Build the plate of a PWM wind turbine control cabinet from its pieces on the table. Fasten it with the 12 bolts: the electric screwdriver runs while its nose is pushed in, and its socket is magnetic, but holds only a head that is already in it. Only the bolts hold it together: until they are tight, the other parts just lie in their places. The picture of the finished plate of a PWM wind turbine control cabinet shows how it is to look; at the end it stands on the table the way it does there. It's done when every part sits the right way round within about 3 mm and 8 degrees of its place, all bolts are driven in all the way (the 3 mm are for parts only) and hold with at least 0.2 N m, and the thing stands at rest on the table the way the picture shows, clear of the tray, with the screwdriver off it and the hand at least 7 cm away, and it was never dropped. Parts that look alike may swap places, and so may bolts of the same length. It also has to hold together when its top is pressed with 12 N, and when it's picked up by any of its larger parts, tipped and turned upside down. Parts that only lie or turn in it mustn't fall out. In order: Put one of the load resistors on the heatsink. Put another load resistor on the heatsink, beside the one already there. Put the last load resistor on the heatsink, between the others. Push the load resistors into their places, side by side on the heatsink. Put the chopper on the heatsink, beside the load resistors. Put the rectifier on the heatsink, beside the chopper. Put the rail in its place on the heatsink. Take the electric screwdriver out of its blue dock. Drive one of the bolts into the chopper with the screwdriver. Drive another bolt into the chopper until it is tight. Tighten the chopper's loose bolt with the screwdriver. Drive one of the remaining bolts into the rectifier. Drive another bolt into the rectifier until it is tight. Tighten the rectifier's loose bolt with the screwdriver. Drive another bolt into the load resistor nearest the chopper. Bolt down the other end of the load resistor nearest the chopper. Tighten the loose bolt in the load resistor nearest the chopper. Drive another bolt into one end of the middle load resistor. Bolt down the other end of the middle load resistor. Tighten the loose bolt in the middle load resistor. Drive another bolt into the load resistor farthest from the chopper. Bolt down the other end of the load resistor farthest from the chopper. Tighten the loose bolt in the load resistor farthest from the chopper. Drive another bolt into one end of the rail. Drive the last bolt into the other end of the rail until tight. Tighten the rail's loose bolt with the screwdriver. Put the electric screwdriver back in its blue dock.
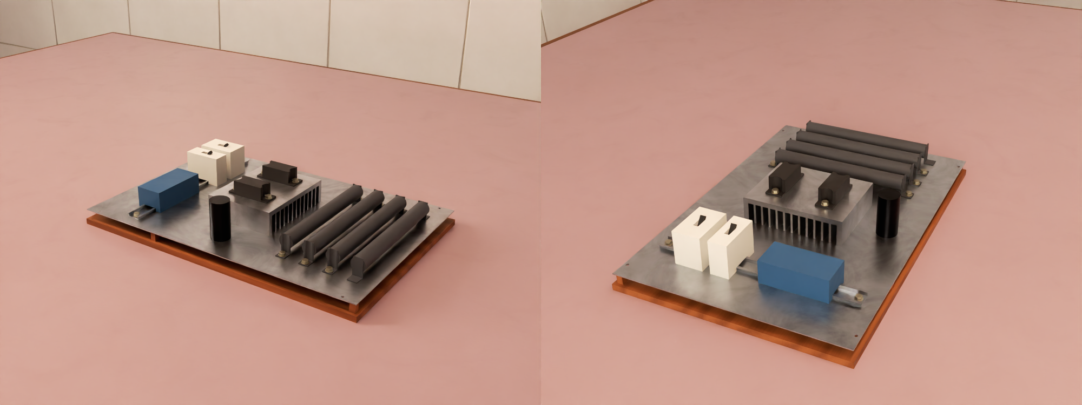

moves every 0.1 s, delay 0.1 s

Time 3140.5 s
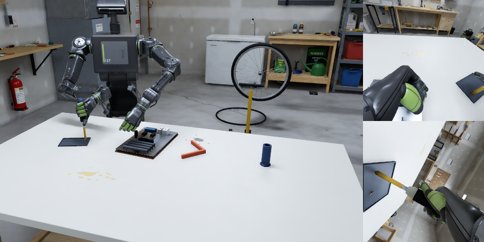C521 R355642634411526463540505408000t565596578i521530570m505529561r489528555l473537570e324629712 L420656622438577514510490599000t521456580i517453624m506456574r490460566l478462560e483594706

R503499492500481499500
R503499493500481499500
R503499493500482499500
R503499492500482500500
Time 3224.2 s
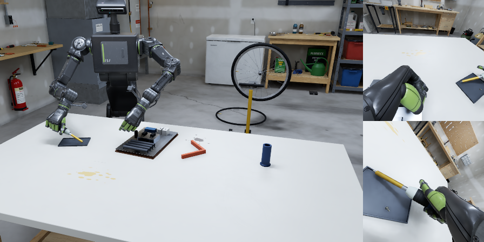C521 R332671635476597496480491402000t565596578i521530570m505529561r489528555l473537570e306634725 L420656622438577514510490599000t521456580i517453624m506456574r490460566l478462560e483594706

hold
hold
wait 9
R500494501500499501500
R499485502499497503500
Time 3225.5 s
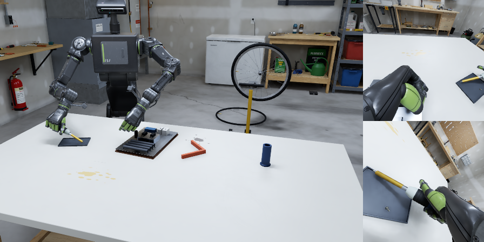C521 R332670636476597496480491402000t565596578i521530570m505529561r489528555l473537570e306634725 L420656622438577514510490599000t521456580i517453624m506456574r490460566l478462560e483594706

R497477504499495505500
R497474508499493509500e488492497
R498474510498492512500
R498474511498491513500
